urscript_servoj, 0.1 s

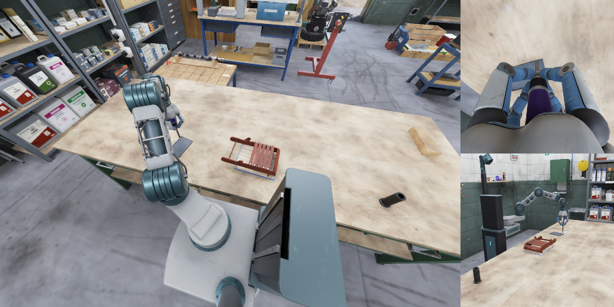R joints 24 35 44 74 2 60 103, 460 -481 120, 0 -3 -100, -96 -30 1, 21, tips 0 -20 156, 19 0 156, 0 20 155, -19 0 154. Torso joints 572. Base. Head -75 54. Camera -41 92 775, 15 -57 -81, -97 -26 0
servoj([0.4114, 0.6075, 0.7729, 1.2960, 0.0312, 1.0485, 1.7943])
rq_move(222)
set_thumb([0.000, -0.020, 0.156])
set_index([0.019, 0.000, 0.156])
set_middle([0.000, 0.020, 0.155])
set_ring([-0.019, 0.000, 0.154])
set_torso([0.572])
set_base([0.000, 0.000, 0.0000])
set_head([-1.3097, 0.9417])

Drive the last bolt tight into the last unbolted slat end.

servoj([0.4273, 0.5974, 0.7685, 1.3129, 0.0057, 1.0327, 1.6451])
rq_move(246)
set_thumb([0.001, 0.002, 0.143])
set_index([-0.019, -0.001, 0.126])
set_middle([0.002, -0.018, 0.127])
set_ring([0.016, -0.001, 0.129])
set_base([0.000, 0.000, -0.0001])
